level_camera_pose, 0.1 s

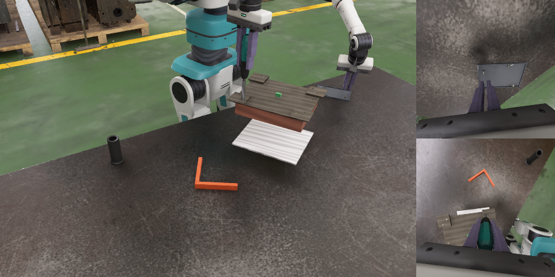R 112 480 1043, -2 100 -2, -71 0 71, 27. L 599 758 1405, 10 93 36, -96 -1 29, 8. Base. Camera 802, 0 59 81, 100 0 0
R528620511498600498429500571027 L650690601510593536404499529008 B500500500

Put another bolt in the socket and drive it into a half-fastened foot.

R528621511498600498432500573000 L650690601510593536404499529009
